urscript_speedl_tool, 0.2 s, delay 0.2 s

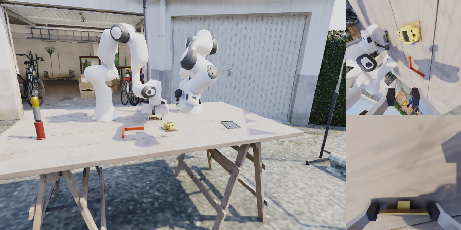R -122 433 1427, 0 100 0, -100 0 2, 78. L 34 235 1088, -53 64 55, 3 67 -75, 26. Camera 448, 1 28 96, 100 -2 0

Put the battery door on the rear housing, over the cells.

speedl(in_tool([0.000, 0.000, -0.004, 0.00, 0.00, 0.00]), a=5) # right
rq_move(95) # right
speedl(in_tool([0.000, 0.000, 0.000, 0.00, 0.00, 0.00]), a=5) # left
rq_move(172) # left
